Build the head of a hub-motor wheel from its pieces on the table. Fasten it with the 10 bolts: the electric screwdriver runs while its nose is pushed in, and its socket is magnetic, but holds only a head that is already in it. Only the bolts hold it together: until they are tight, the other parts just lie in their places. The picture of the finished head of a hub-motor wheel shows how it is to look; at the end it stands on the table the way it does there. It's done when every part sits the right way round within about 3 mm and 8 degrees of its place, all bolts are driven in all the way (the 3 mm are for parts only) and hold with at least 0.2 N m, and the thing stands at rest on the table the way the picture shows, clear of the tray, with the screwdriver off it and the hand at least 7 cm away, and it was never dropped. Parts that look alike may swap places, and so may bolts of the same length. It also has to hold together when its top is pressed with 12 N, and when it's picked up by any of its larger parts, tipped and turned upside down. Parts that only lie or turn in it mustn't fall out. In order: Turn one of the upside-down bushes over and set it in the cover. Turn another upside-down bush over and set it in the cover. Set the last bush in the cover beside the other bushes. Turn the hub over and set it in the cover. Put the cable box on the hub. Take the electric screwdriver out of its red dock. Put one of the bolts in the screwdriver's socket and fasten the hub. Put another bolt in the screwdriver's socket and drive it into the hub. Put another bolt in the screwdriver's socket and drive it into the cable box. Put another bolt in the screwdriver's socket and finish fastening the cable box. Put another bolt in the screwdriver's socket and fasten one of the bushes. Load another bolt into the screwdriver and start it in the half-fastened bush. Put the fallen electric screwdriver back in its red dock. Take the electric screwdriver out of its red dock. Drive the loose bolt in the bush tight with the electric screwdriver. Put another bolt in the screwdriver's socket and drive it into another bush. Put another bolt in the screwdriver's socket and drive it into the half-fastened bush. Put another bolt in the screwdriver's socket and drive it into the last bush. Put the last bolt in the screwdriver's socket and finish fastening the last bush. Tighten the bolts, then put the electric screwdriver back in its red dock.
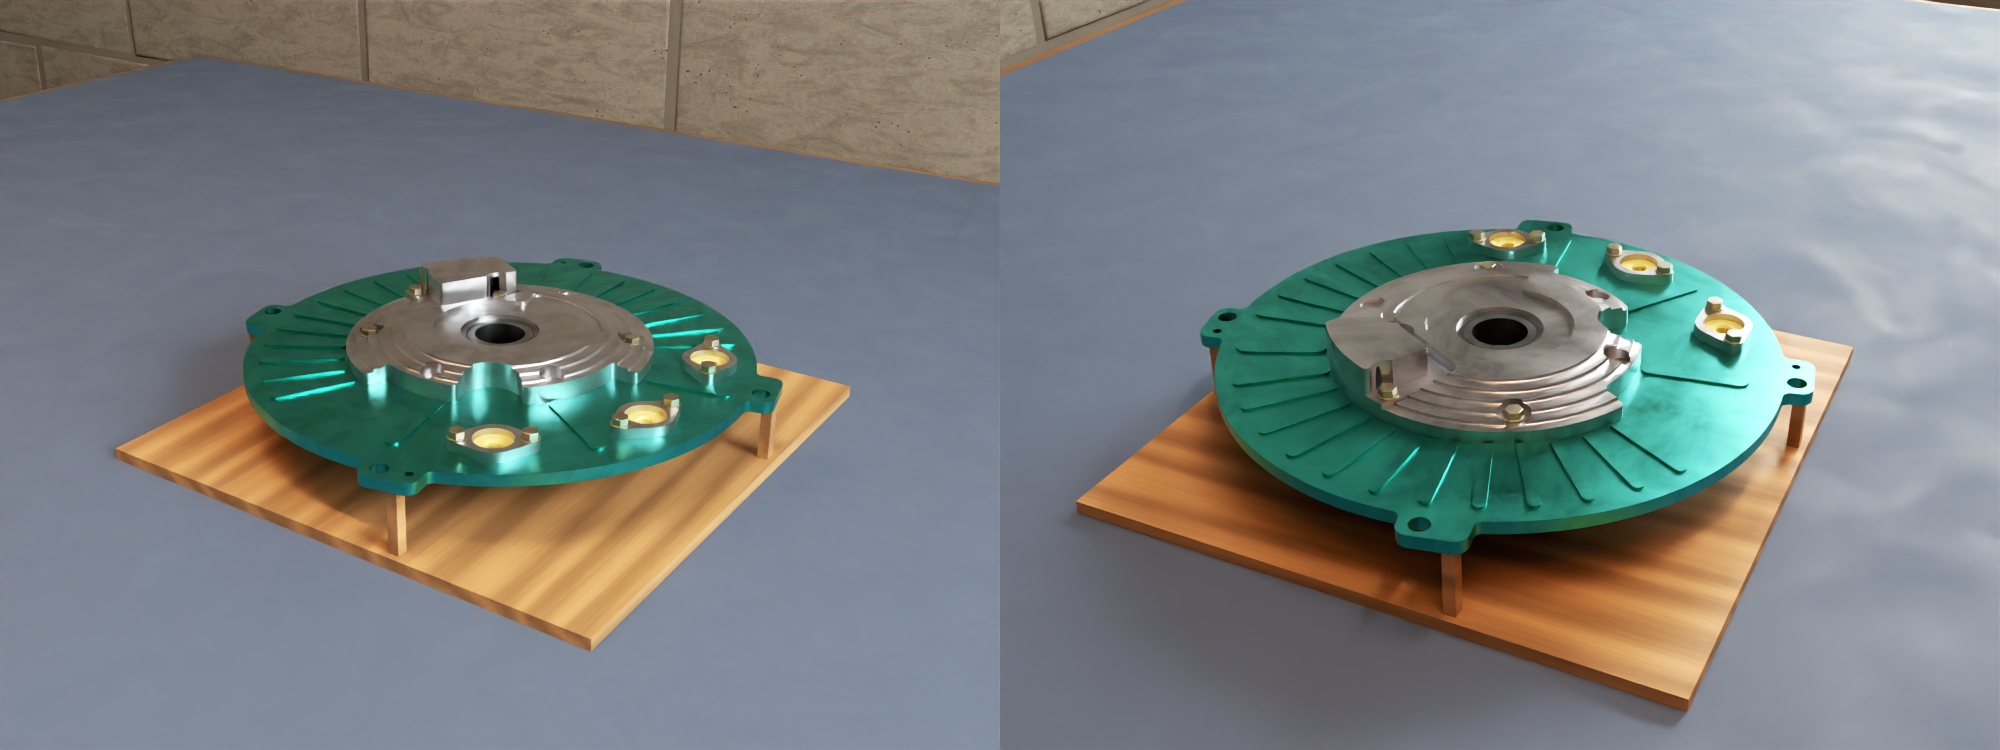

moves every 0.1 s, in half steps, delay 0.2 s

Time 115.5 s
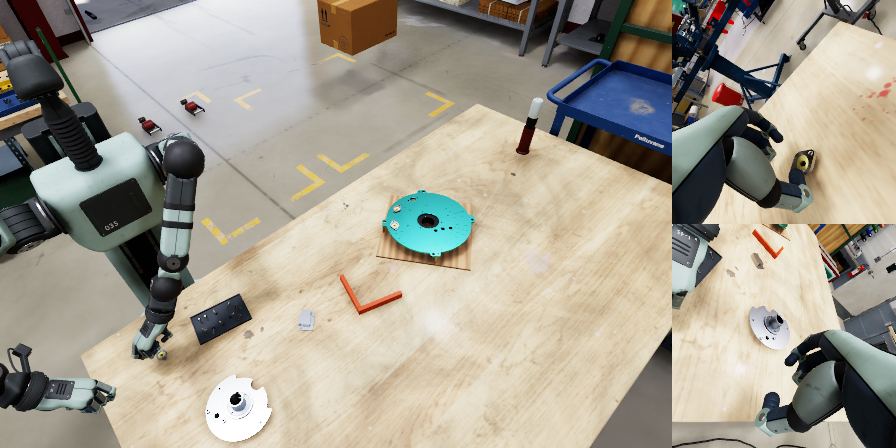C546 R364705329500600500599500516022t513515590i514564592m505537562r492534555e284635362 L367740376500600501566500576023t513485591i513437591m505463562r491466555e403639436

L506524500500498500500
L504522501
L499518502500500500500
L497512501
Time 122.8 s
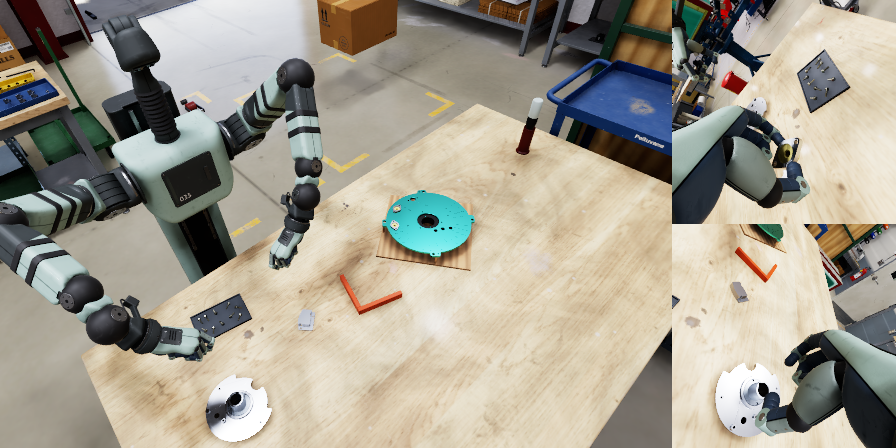C546 R407705353499600500599501516022t513515590i514564592m505537562r492534555e326635385 L449717421500600501565499576013t514479591i514444591m505462554r491465548e463622492

hold
hold
hold
hold
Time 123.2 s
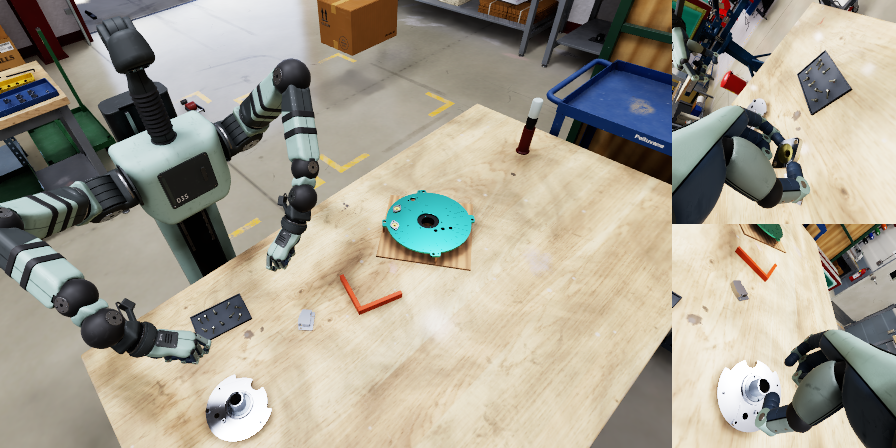C546 R407705352500600500599500516022t513515590i514564592m505537562r492534555e326635385 L448717421500600501565499576013t514479591i514444591m505462554r491465548e463622492

hold
hold
hold
hold
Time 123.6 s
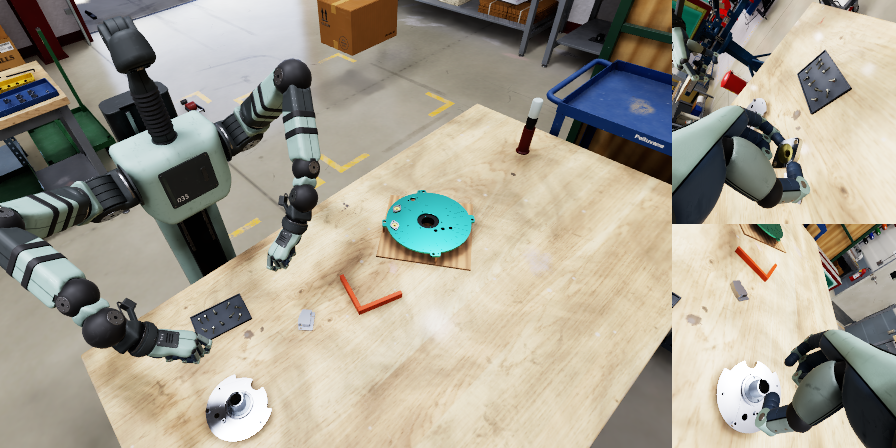C546 R406705352500600500599500516022t513515590i514564592m505537562r492534555e326635385 L448717421500600501565499576013t514479591i514444591m505462554r491465548e463622492

L506500508500498500500
L514500515500496500500
L525498525500492500500
L538498533500488500500
L549500543500486500500
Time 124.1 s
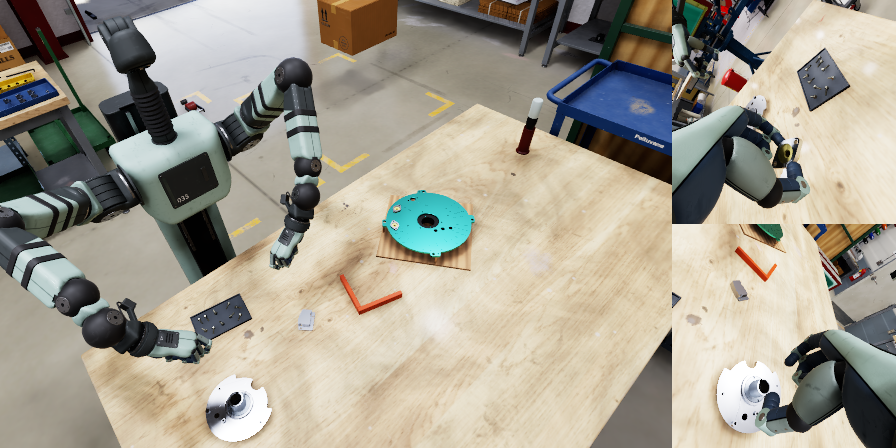C546 R406705352500600500599500516022t513515590i514564592m505537562r492534555e326635385 L450717423500600501563499577013t514479591i514444591m505462554r491465548e463622493

L558500548498484499500
L563500552500480500500
L565500553500480500500
L567502553500480500500
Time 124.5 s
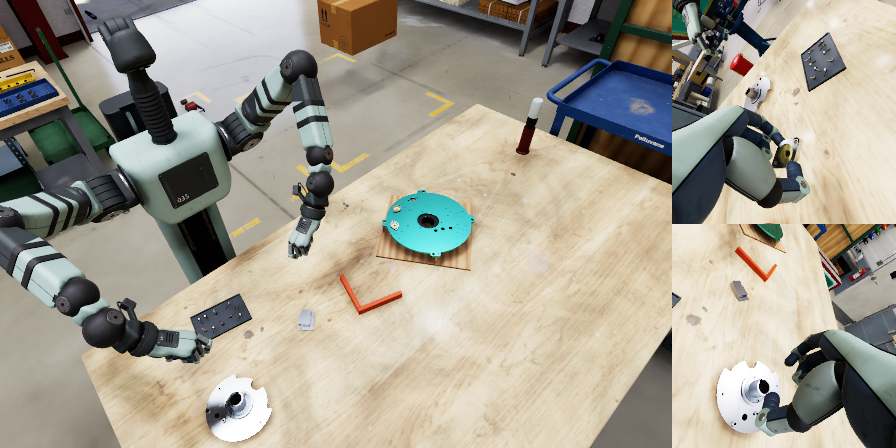C546 R407705352500600500599500516022t513515590i514564592m505537562r492534555e326635385 L462717432500600501554499584013t514479591i514444591m505462554r491465548e466622502

L567502553501480498500
L566502555501480498500
L568502556500478500500
L569498558500478500500
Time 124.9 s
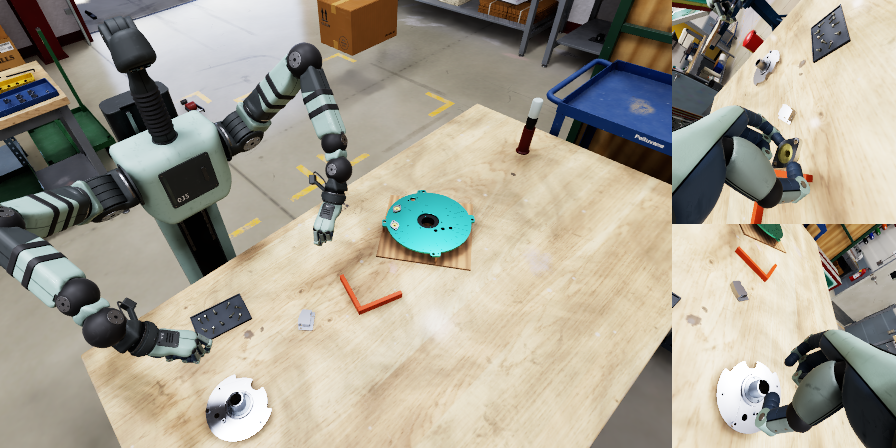C546 R407705352500600500599500516022t513515590i514564592m505537562r492534555e326635385 L477717444500600501540499592013t514479591i514444591m505462554r491465548e468622514

L569496560500480500500
L567500560501480498500
L564504555501480498500e509516537
L567508553500480500500
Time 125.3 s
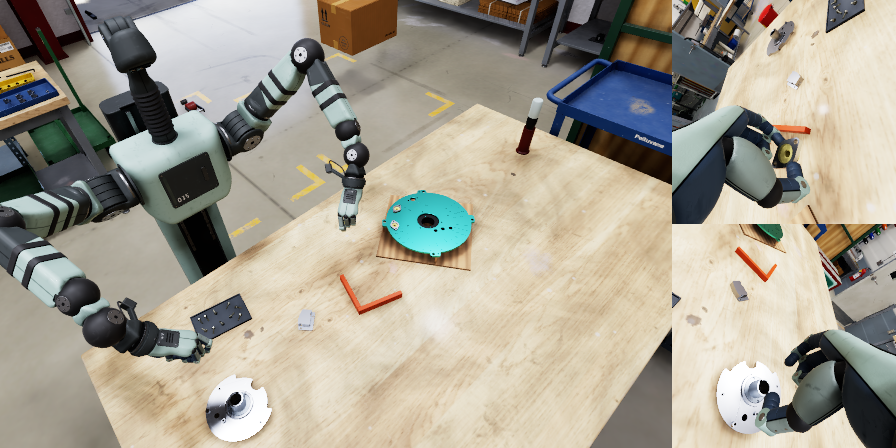C546 R407705352500600500599500516022t513515590i514564592m505537562r492534555e326635385 L493718457500600500524500597013t514479591i514444591m505462554r491465548e470624524

L569512554500480500500
L566510555500478500500
L564506557501478498500
L564506557501480498500
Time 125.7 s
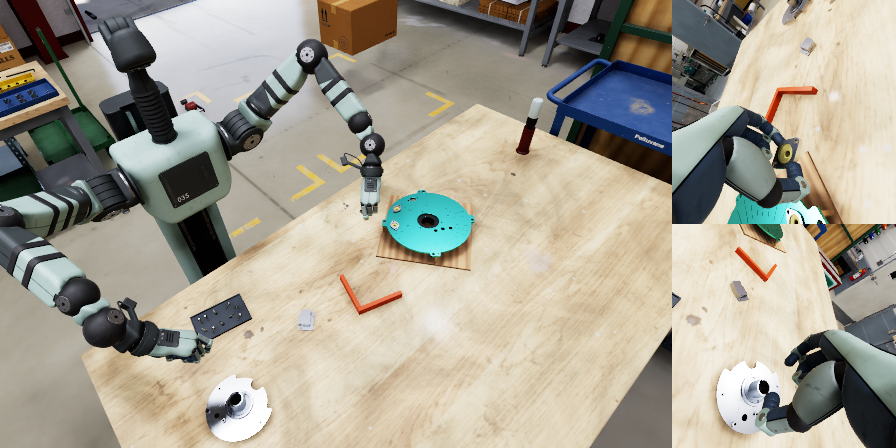C546 R407705352499600500599501516022t513515590i514564592m505537562r492534555e326635385 L509720470500600500507500600013t514479591i514444591m505462554r491465548e472629534

L566508555500480500500
L567512553500480500500
L565514553501480498500
L563516552501478498500
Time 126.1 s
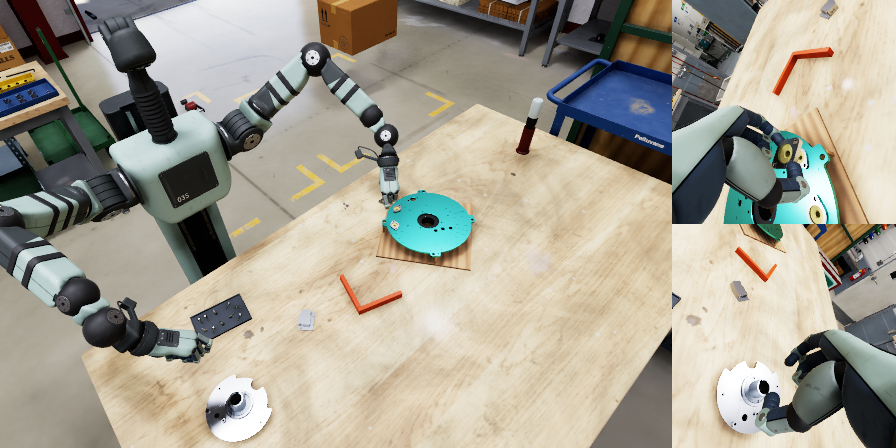C546 R407705352500600500599500516022t513515590i514564592m505537562r492534555e326635385 L522722481500600500493500600013t514479591i514444591m505462554r491465548e473632537

L561520551500480500500
L555524550500482500500
L549528543501484498500
L539528534501486498500
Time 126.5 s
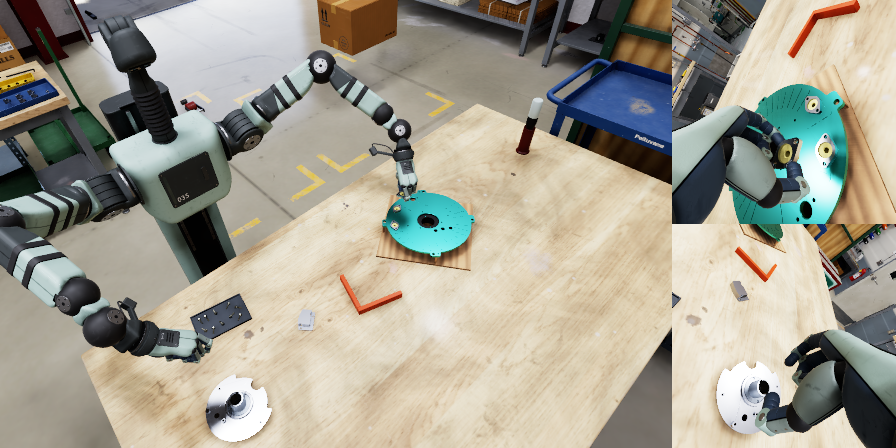C546 R407705352499600500599501516022t513515590i514564592m505537562r492534555e326635385 L537726492500600500478500598013t514479591i514444591m505462554r491465548e477639540

L532524525500490500500
L520518515500494500500
L510514509501496498500
L503506505
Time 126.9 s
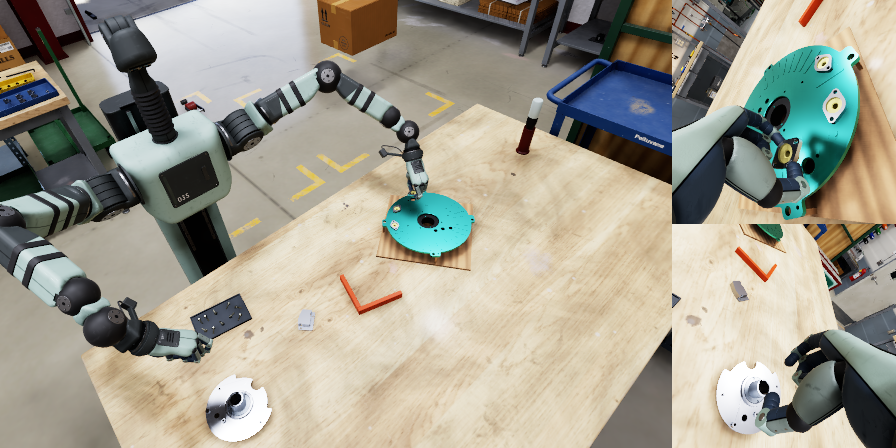C546 R407705353499600500599501516022t513515590i514564592m505537562r492534555e326635385 L545732499499600500469500595013t514479591i514444591m505462554r491465548e480647541

hold
hold
hold
hold
hold
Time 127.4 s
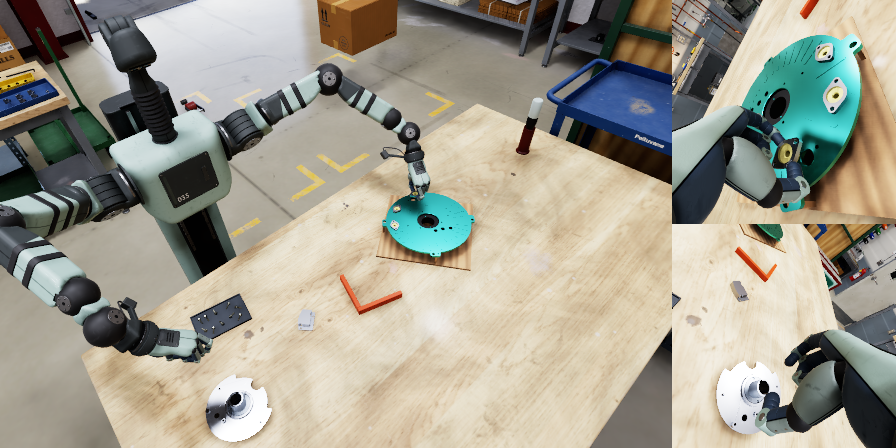C546 R407705353499600500599501516022t513515590i514564592m505537562r492534555e326635385 L547734500500600501468500595013t514479591i514444591m505462554r491465548e481650541

hold
hold
hold
hold
Li501505498
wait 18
L498498499498500499500
L496502501492500498500
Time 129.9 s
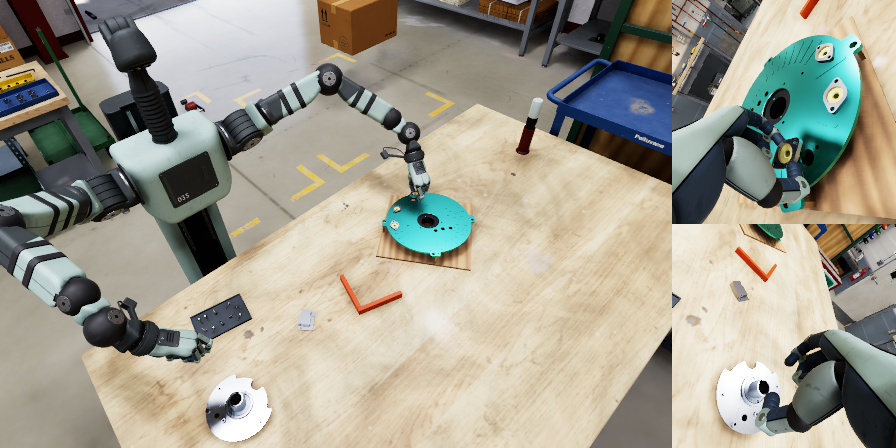C546 R407705353499600500599501516022t513515590i514564592m505537562r492534555e326635385 L547734500500600501468500595013t514479591i515444591m505462554r491464548e481650541

L493506502485498495500
L490510505478498495500
L489512507477498494500
L492510504483498494500e491532533
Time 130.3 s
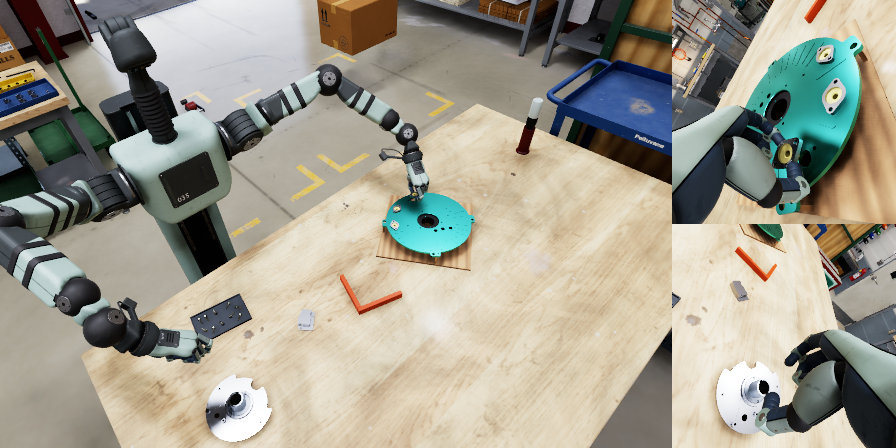C546 R407705352499600500599501516022t513515590i514564592m505537562r492534555e326635385 L546735500503600493467508594013t514479591i515444591m505462554r491465548e481651544

L495506503490498497500
hold
L497500501
L497500503
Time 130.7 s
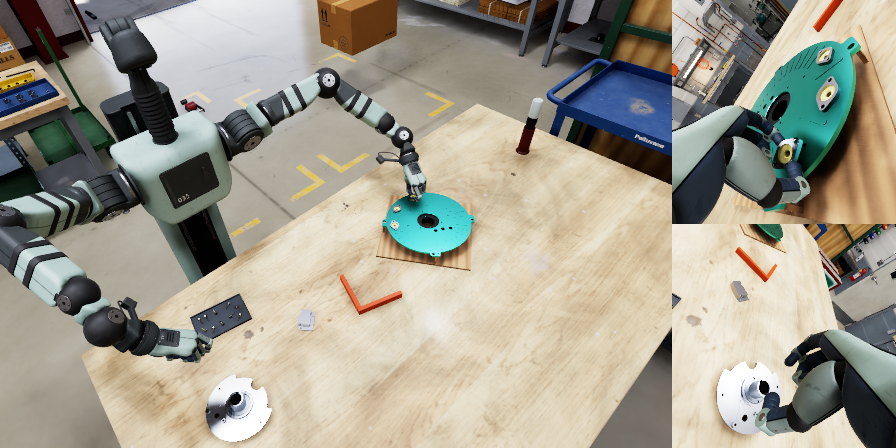C546 R407705353499600500599501516022t513515590i514564592m505537562r492534555e326635385 L545738500505598482466519592013t514479591i515444591m505462554r491464548e479658551

L496498507502500501500
L496500505511500504500
L498502499521500507500
L498502499523500507500i501505499
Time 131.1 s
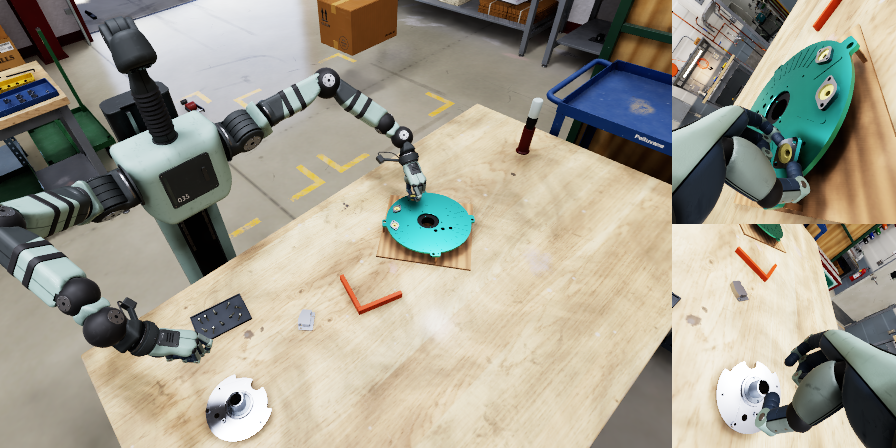C546 R407705352499600500599501516022t513515590i514564592m505537562r492534555e326635385 L545738501505598483466517593013t514479591i514444591m505462554r491464548e479658551

L498502499521500507500
L498500499513500504500
L496500501
hold
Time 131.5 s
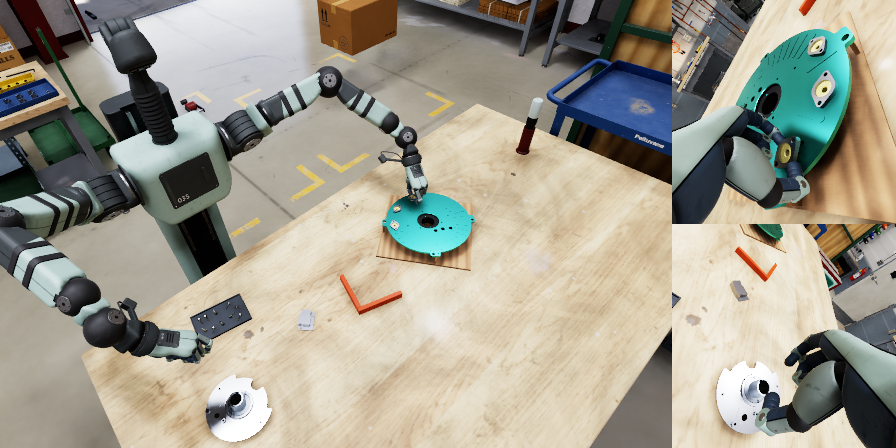C546 R407705352499600500599501516022t513515590i514564592m505537562r492534555e326635385 L545738501500600499466501594013t514479591i515444592m505462554r491464548e481653544

hold
hold
hold
hold
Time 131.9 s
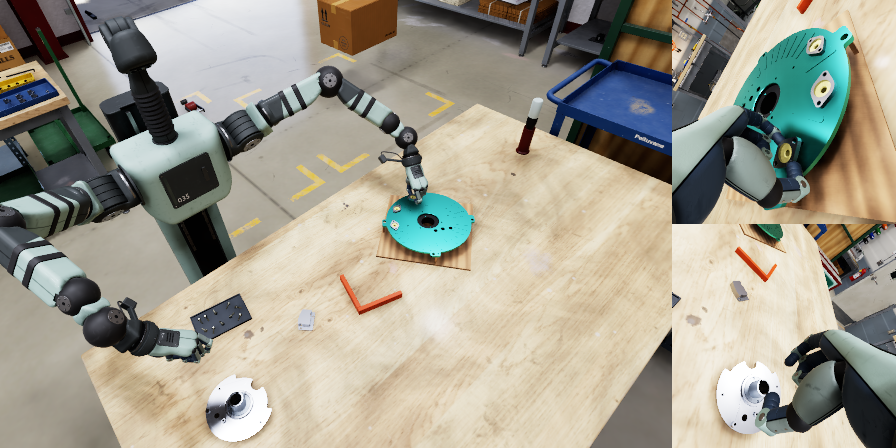C546 R407705352499600500599501516022t513515590i514564592m505537562r492534555e326635385 L545738501500600500466500594013t514479591i515444592m505462554r491464548e481652543

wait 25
L496500501
hold
hold
L496498501502500501500t500499499i500502499
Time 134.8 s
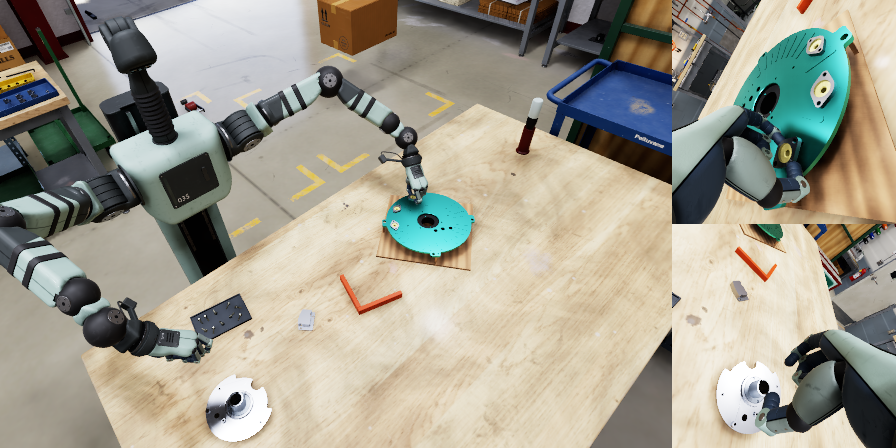C546 R407705352499600500599501516022t513515590i514564592m505537562r492534555e326635385 L545738501500600499466500594013t514479591i515444592m505462554r491464548e481652543

Lt500501500i500500501
L497500501500500500500i500499500
Lt500501500
Lt500501500i500499500
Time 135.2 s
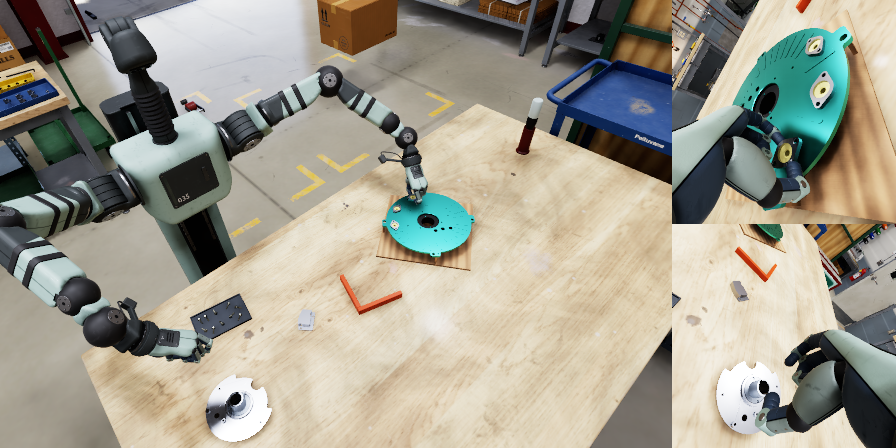C546 R407705352499600500599501516022t513515590i514564592m505537562r492534555e326635385 L545738501499600500466499594013t514479590i515443592m505462554r491464548e481652542

Lt500502500i500498500
Lt499505500i499494500m500500501r500500501
Li499493500m500501504r500501504
Lt499504500i498493501m500500505r500501505
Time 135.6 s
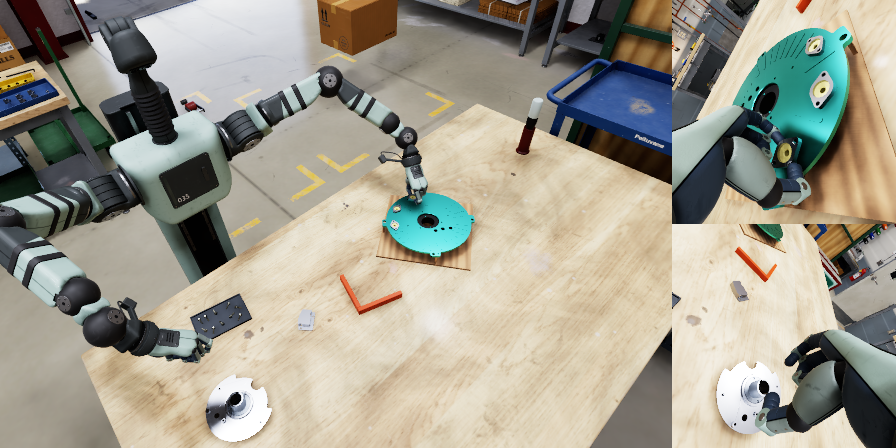C546 R407705353499600500599501516022t513515590i514564592m505537562r492534555e326635385 L545739501499600500466500594016t514481590i515442591m505462554r491464548e481652542

Lm500500505r500501504
L498496499t500501500m500500504r500501503
L500492500t500499500m500501503
L502480501r500500502
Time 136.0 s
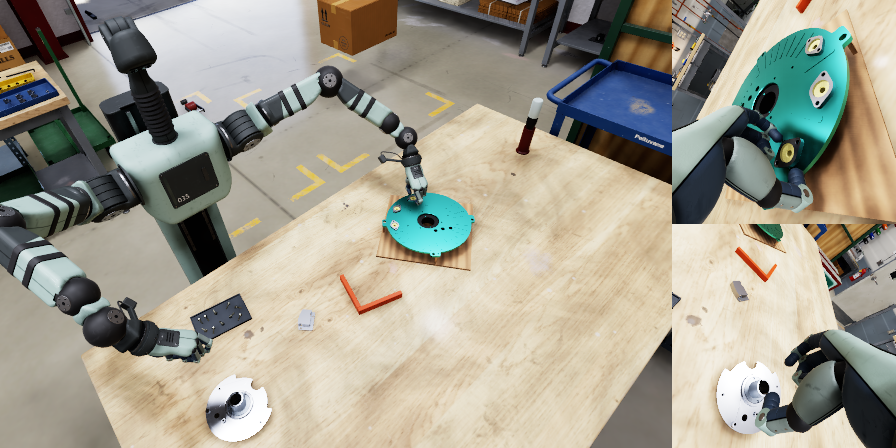C546 R407705353499600500599501516022t513515590i514564592m505537562r492534555e327635385 L545738501499600500466500594023t513485590i513436591m505463560r491466553e481652542

L501466503i500501500m500500501
L501452503i500502500
L503440505i500503500
L504432506
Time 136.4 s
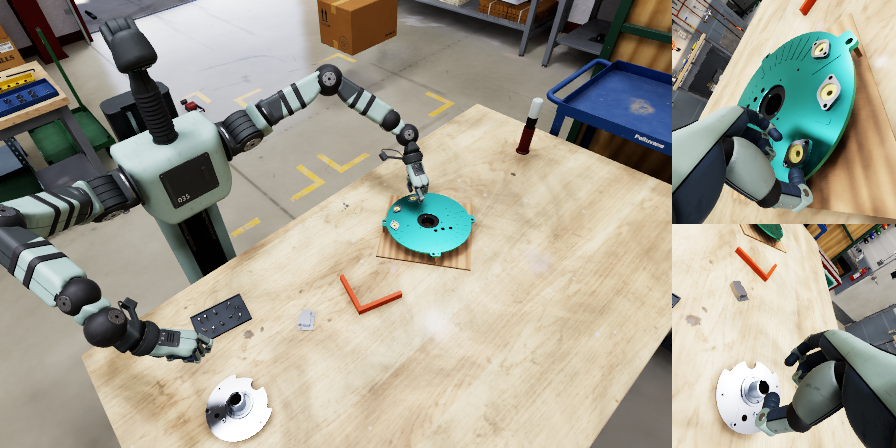C546 R407705353499600500599501516022t513515590i514564592m505537562r492534555e326635385 L546734501499600500466500594023t513485590i513434592m505464562r491466555e480649543

L506428506
L508426509
L507426511
L505438510
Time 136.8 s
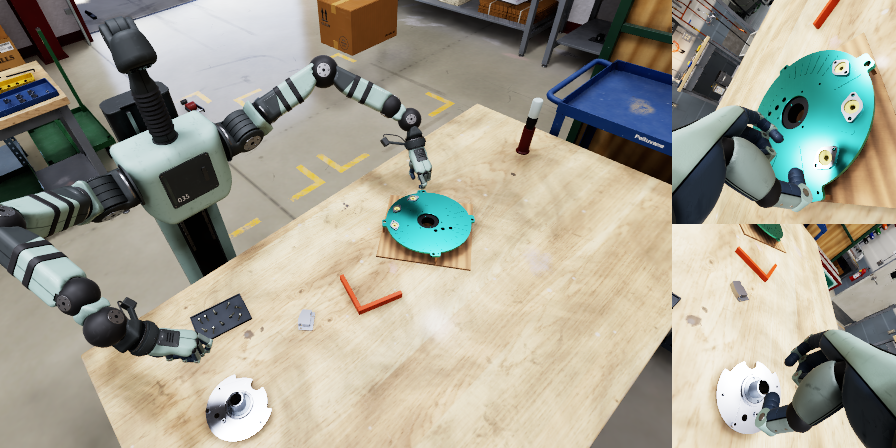C546 R407705353499600500599501516022t513515590i514564592m505537562r492534555e326635385 L548719502499600500466500594022t513484590i513437592m505463562r491466556e477642543

L505452510
L506464508
L503478503
L500488500
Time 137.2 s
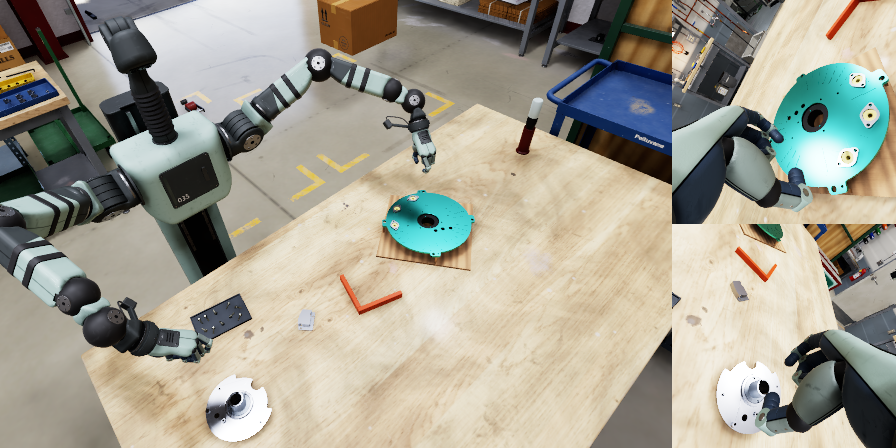C546 R407705353499600500599501516022t513515590i514564592m505537562r492534555e326635385 L549708504499600500466500594022t513484590i513437592m505463562r491466556e475639542

hold
hold
hold
hold
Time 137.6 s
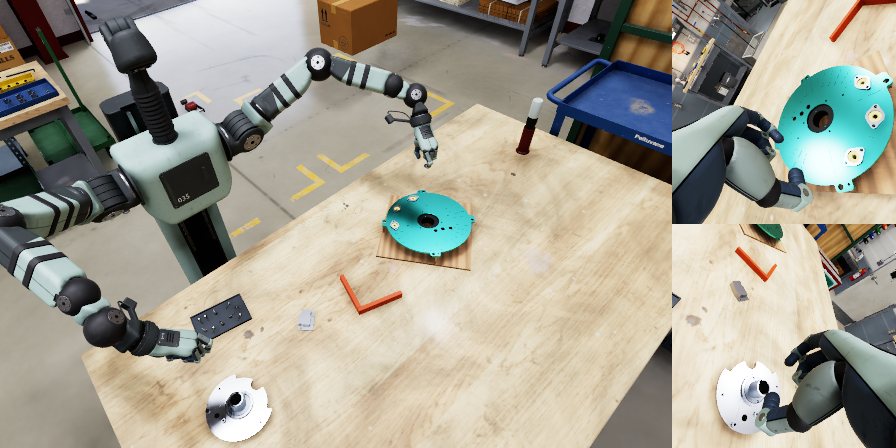C546 R407705353499600500599501516022t513515590i514564592m505537562r492534555e327635385 L550705505499600500466500594022t513484590i513437592m505463562r491466556e475638542

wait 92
B500499500
B499491500
B496478500
B493463500
L487488496 B492452500
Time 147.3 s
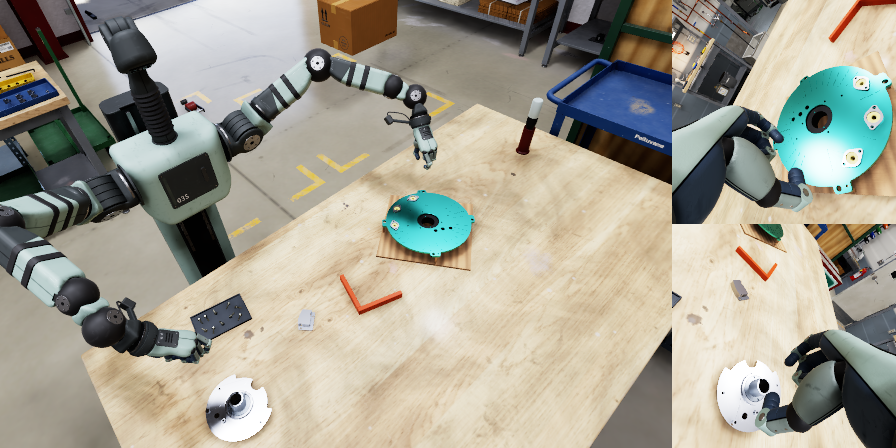C546 R406705352499600500599501516022t513515590i514564592m505537562r492534555e325635384 L549706504499600500466500594022t513484590i513437592m505463562r491466556e474638541

B491447500
B491448500
B492454500
B494466500
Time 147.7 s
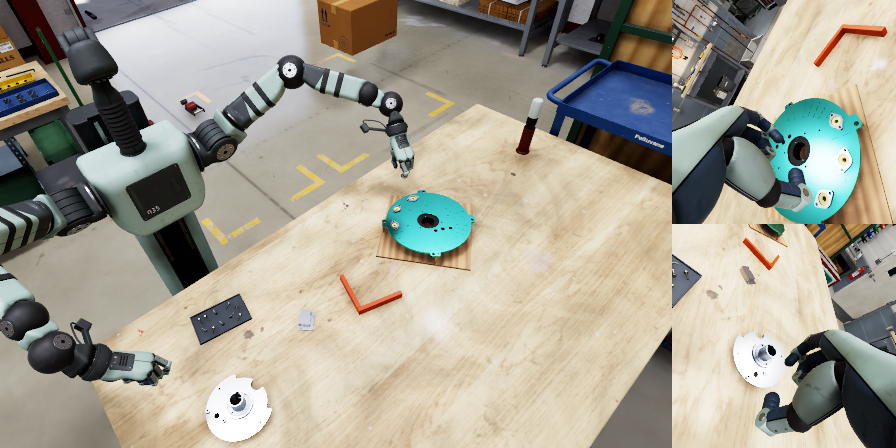C546 R385705340500600500599500516022t513515590i514564592m505537562r492534555e308635374 L529704492500600500466500594022t513484590i513437592m505463562r491466556e456638531

B497481500
B499494497
B500500486
B500501469
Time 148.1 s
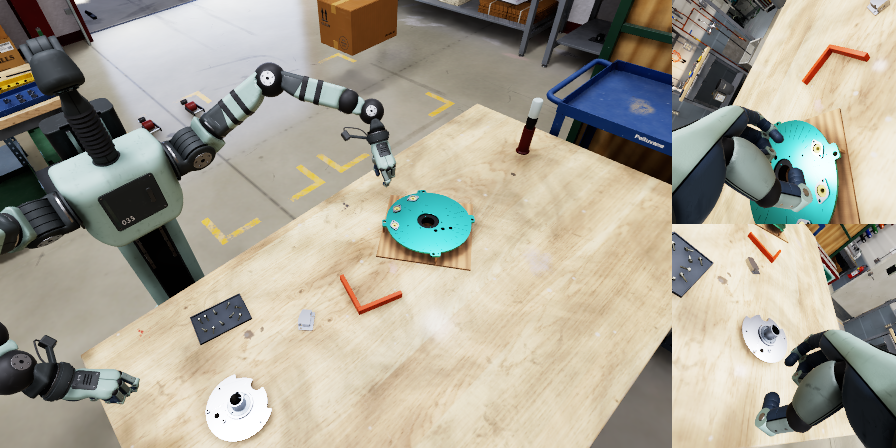C546 R374705333500600500599500516022t513515590i514564592m505537562r492534555e295635366 L517704485500600500466500594022t513484590i513437592m505463562r491466556e443638523

B500501453
B500500441
B500499435
B500499435
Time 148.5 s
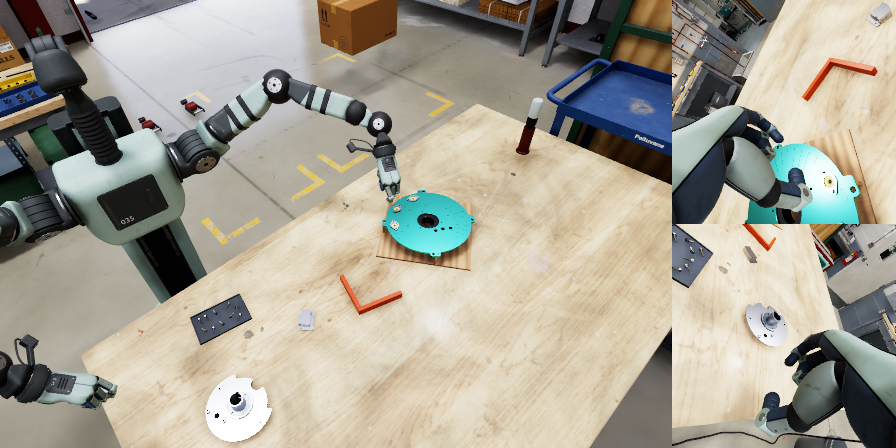C546 R356705329499600500600501503022t513515590i514564592m505537562r492534555e280635372 L518705461499600500479500598022t513484590i513437592m505463562r491466556e449638508

B500500439
B500500448
B500500462
B500500478
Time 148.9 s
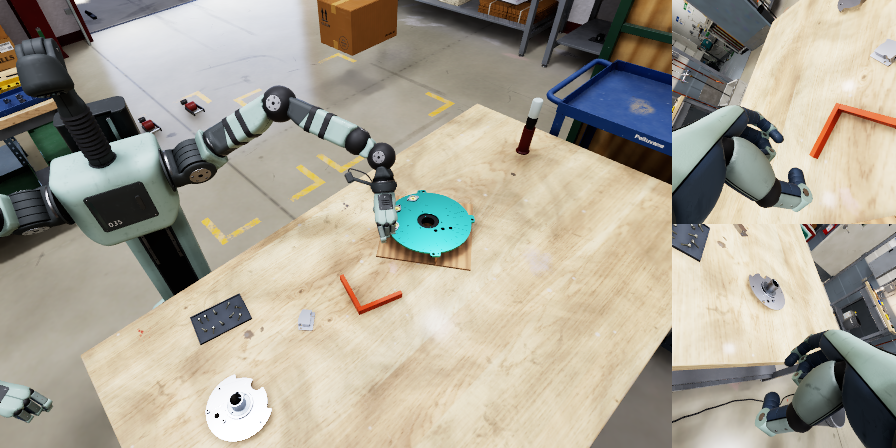C546 R330705327500600500599500486022t513515590i514564592m505537562r492534555e265635381 L512705430499600500495500600022t513484590i513437592m505463562r491466556e452638490

hold
hold
hold
hold
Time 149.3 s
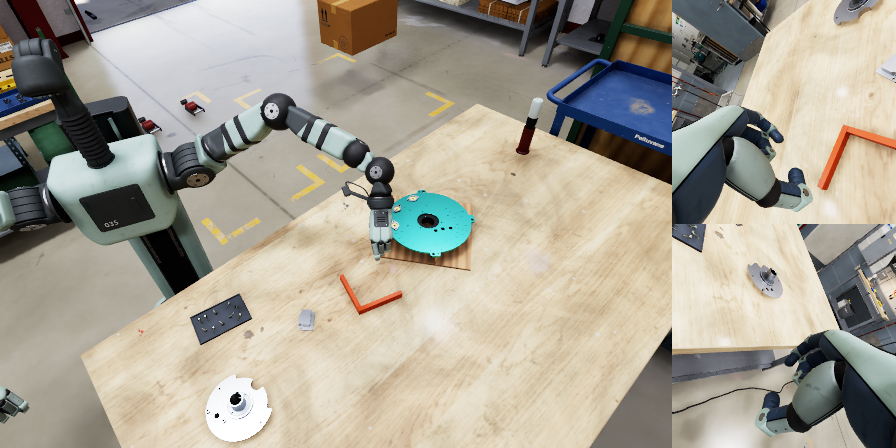C546 R322705328500600500598500481022t513515590i514564592m505537562r492534555e258635386 L509705420499600500501500600022t513484590i513437592m505463562r491466556e452638481

hold
hold
hold
hold
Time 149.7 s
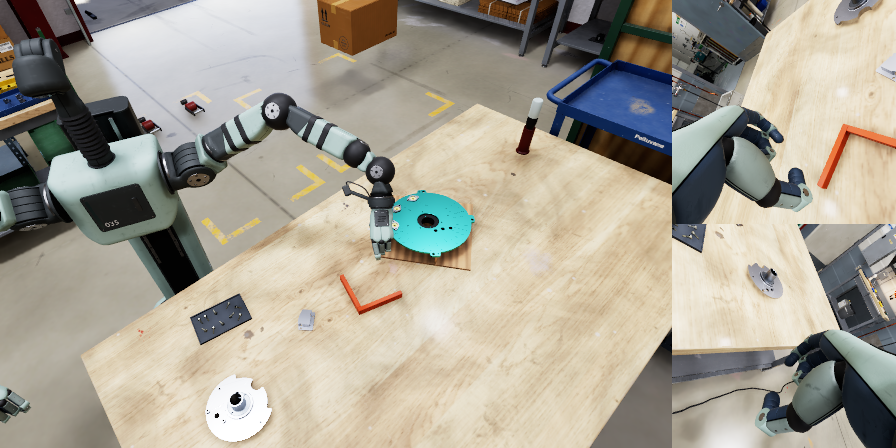C546 R322705328499600500598501481022t513515590i514564592m505537562r492534555e258635386 L510705420499600500501500600022t513484590i513437592m505463562r491466556e452638481

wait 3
Lt501501503i500497504m500500503
Lt501507509i501490510m499498516
Lt501516513i501481512m499481534
Lt499523509i506479507m500460538
Lt500519504i505486502m501457525
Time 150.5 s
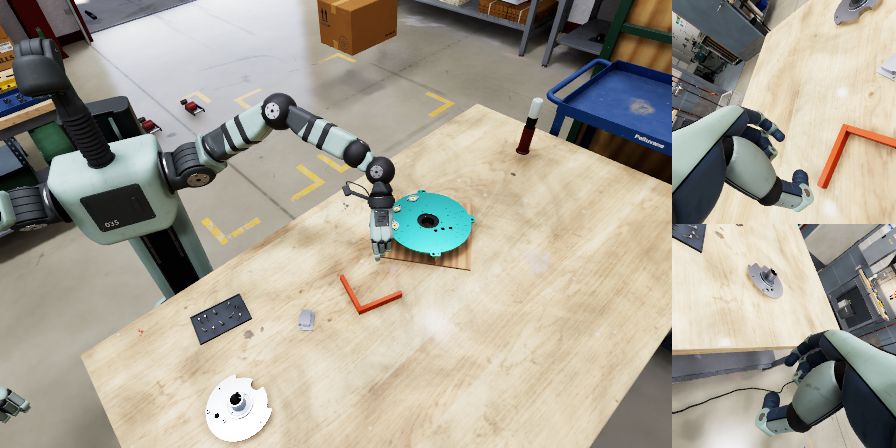C546 R322705328499600500598501481022t513515590i514564592m505537562r492534555e258635386 L510705420499600500501500600030t514489597i513429600m505463573r491466556e452638481

Lt499511500i504497501m501468508
Li502499500m501481500
Lm500490500
Lm500495500
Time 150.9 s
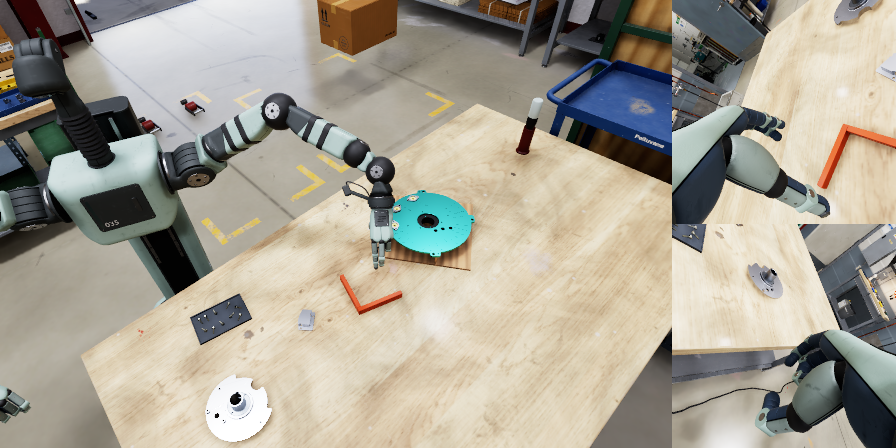C546 R322705328499600500598501481022t513515590i514564592m505537562r492534555e258635386 L510705420499600500501500600080t514510603i519412605m505418605r491466556e452638481

Rt500499503i500502504m500500503
Rt501493510i501510511m499502517
Rt502484513i502519512m499519534
Rt501478509i505520507m500540538
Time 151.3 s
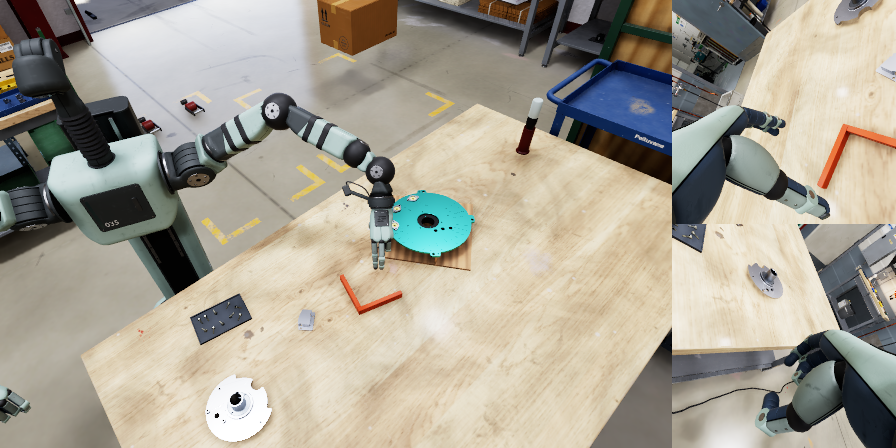C546 R322705328499600500598501481024t513514592i514566595m505536564r492534555e258635386 L510705420499600500501500600080t513511603i520411604m505411605r491466556e452638481

Rt499482504i505513502m501543525
Ri504503500m501530508
Rt498496499i502502500m501519500
hold
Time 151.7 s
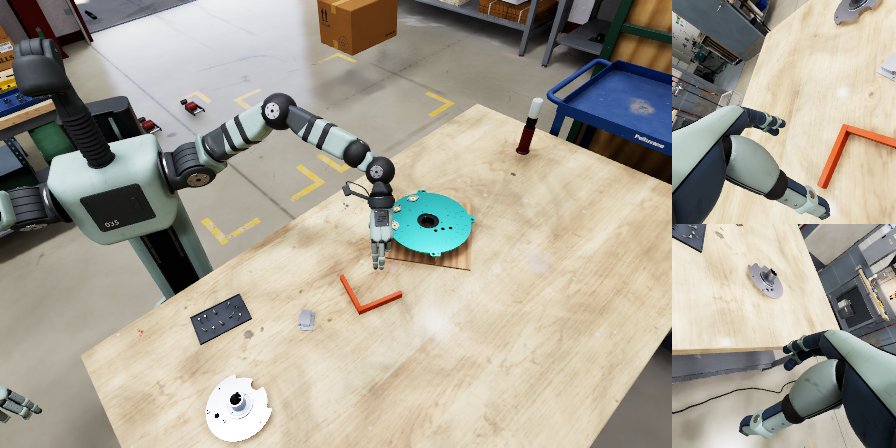C546 R322705328499600500598501481078t514492604i518588604m505576606r492534555e258635386 L510705420499600500501500600080t513511603i520411604m505411605r491466556e452638481

hold
L496496501t499493501i500504501m500502500
L490494497500502500500t499490501i500508501m500506500
L480494489t500488501i500510501m500509500
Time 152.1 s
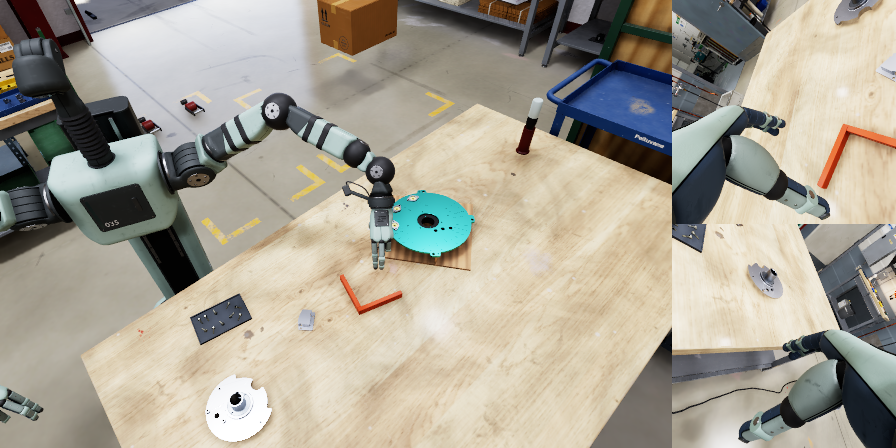C546 R322705328499600500598501481080t513490603i520590604m505589605r492534555e258635386 L510705420499600500501500600080t513509604i520412605m505411605r491466556e452638481

L468492477500506500500t500494500i500510500m500511500
L454492466500510500500t500495500i500504500m500511500
L442498452500512500500t500496500i500503500m500505500
L431500440500512500500i501500500m500501500
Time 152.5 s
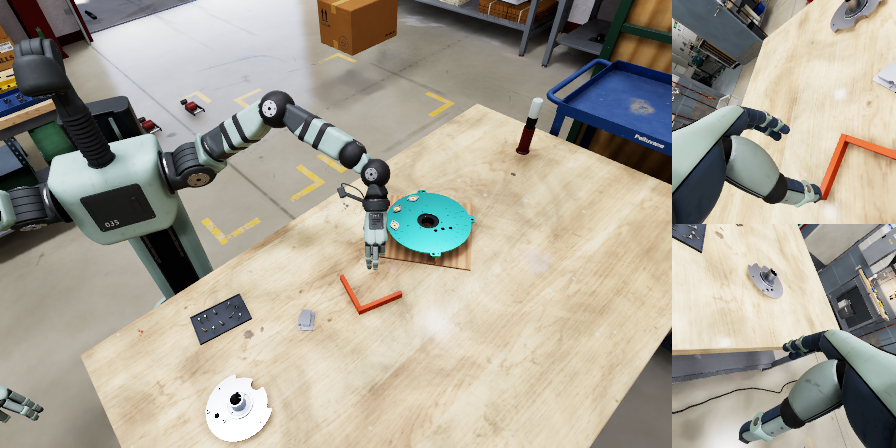C546 R322705328499600500598501481080t512490603i520589604m505589605r492534555e258635386 L503704415499600500505500600061t513498604i520424606m505423605r491466556e451635480

L425504433500514500500t500491500i500503500m500502500r500500499
L423506433498516499500t500486500i500506500m500505500r500500497
L424506437498516499500t501484499i499508500m500507499
L424504442500514500500t500506500i500500499m500499500r500500501
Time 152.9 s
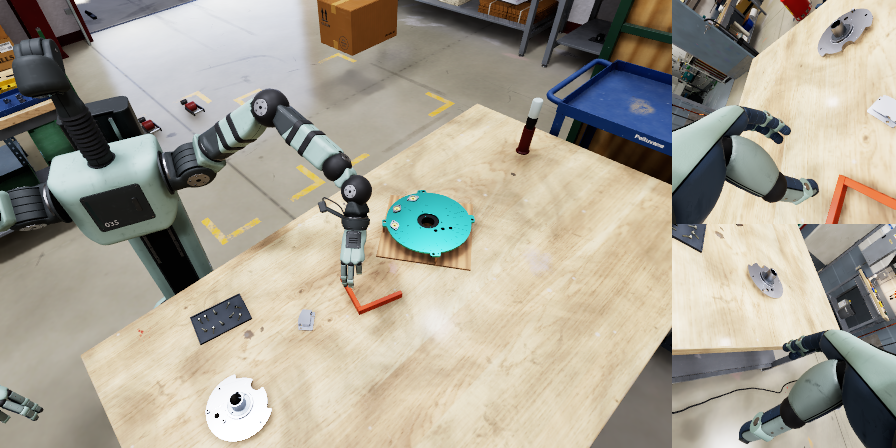C546 R322705328499600500598501481080t512490603i520589604m505589605r492534555e258635386 L490705402499600501514499599053t513491605i520426606m505426605r491466555e449632475

L427510440500514500500i500497500m500497500
L428516437500514500500
L430516437500514500500
L429516441498514499500
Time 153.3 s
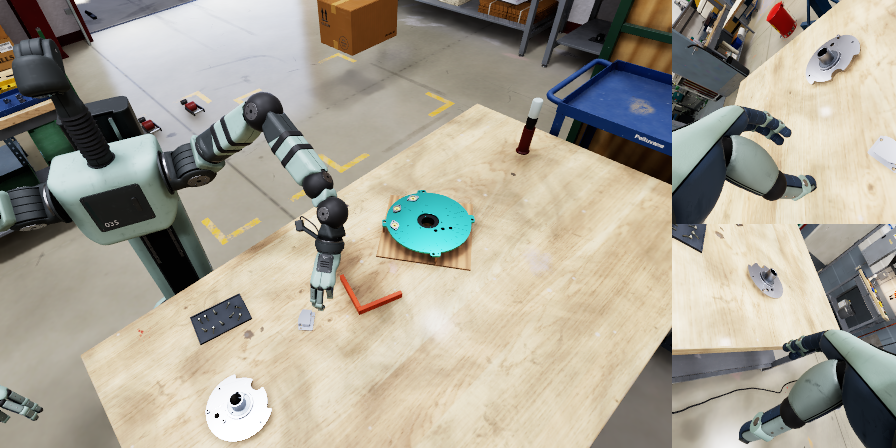C546 R322705328499600500598501481080t512490603i520589604m505589605r492534555e258635386 L472708386500600501527499596053t513493605i520427606m505427605r491466555e445630464

L429518445498514499500
L429520445500514500500
L427522438500516500500
L427524434498516499500
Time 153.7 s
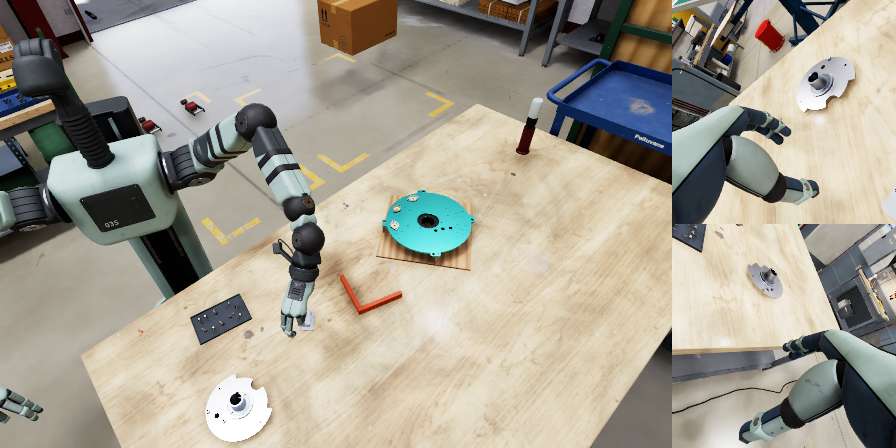C546 R322705328499600500598501481080t512490603i520589604m505589605r492534555e258635386 L458711375500600501536499593055t513495605i520427606m505427605r491466555e443630456

L428526437498514499500
L431526440500514500500
L431530442500514500500
L430536444498512499500
